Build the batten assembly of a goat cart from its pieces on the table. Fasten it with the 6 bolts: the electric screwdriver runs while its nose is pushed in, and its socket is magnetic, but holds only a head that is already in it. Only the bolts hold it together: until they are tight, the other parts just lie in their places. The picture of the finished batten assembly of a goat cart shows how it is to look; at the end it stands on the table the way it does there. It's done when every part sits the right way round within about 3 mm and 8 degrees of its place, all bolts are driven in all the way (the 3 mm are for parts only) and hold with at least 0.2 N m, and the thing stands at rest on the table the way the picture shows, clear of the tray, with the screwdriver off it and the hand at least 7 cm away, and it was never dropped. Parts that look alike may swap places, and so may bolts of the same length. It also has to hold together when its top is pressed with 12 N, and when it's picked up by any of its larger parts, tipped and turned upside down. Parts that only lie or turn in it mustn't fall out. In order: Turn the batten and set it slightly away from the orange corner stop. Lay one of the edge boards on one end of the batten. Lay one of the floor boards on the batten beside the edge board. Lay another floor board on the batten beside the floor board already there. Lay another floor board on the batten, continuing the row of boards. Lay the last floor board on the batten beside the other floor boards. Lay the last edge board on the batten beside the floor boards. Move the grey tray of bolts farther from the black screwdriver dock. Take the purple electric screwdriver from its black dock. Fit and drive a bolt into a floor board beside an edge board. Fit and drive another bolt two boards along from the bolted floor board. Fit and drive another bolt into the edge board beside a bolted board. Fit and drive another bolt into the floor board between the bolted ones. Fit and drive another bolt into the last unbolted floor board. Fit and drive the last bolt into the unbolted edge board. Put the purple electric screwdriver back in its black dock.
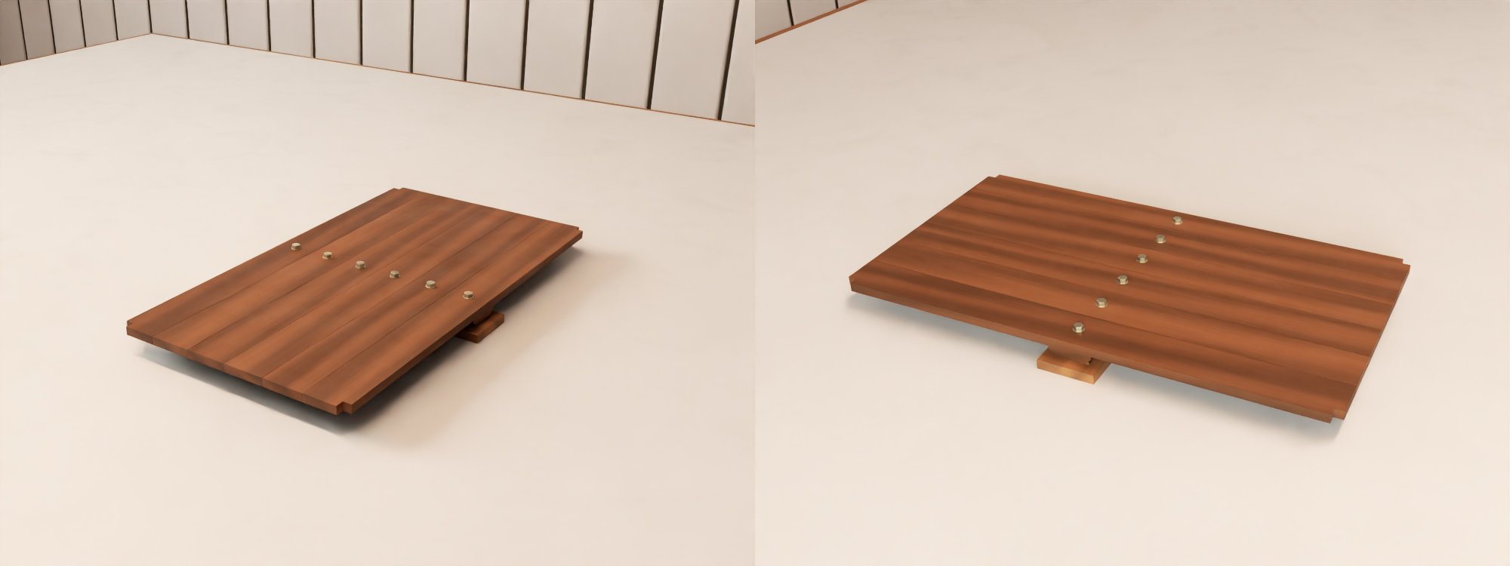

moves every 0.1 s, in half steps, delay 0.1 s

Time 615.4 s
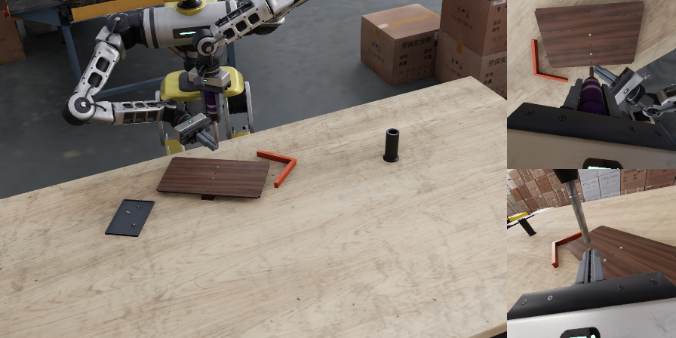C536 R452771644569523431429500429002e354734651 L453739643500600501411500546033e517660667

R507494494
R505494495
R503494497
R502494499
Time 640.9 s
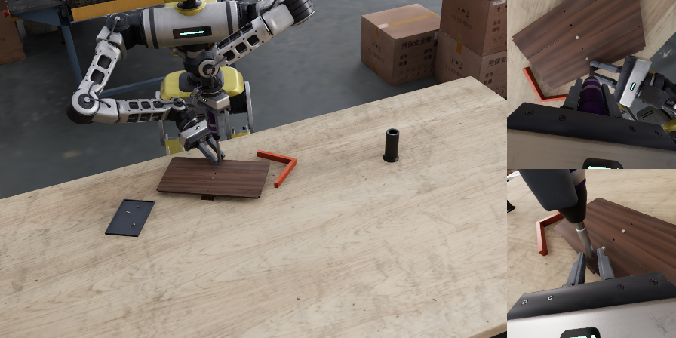C536 R454781643561549438429500429022e358731648 L453756643501600500435500576033e516670660

L500504500
L500508500
L500510500e496500499
L500510500
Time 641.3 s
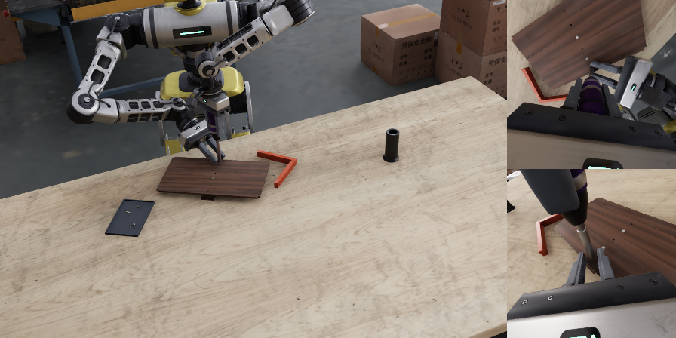C536 R454781643561549438429500429022e358731648 L453756643501600500435500576033e515670660

hold
L502508499
hold
hold
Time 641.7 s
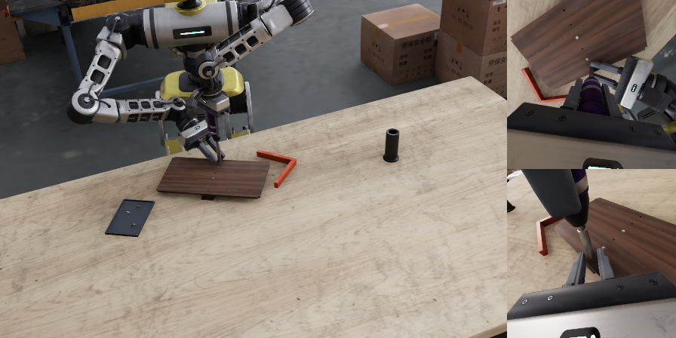C536 R454781643561549438429500429022e358731648 L453757643501600500435500576033e515670660

hold
hold
L500508500
hold
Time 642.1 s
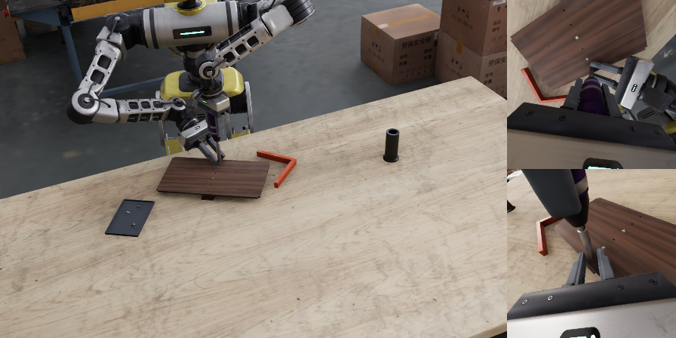C536 R454781643561549438429500429022e358731648 L453757643501600500435500576033e515670660

hold
hold
hold
hold
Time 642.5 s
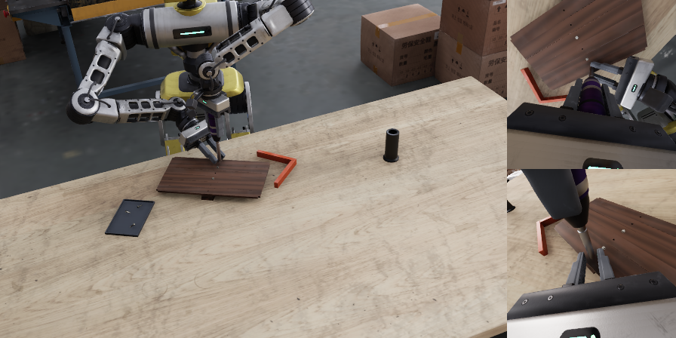C536 R454781643561549438429500429022e358731648 L453757643501600500435500576033e515670659

hold
L500508500
hold
L502508499
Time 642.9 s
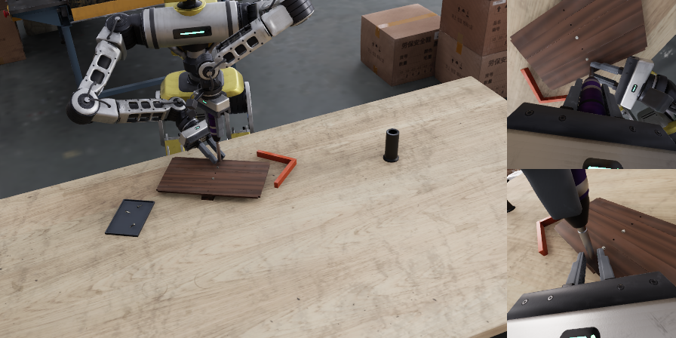C536 R454781643561549438429500429022e358731648 L453757643501600500435500576033e515670659

hold
L502508499
hold
hold
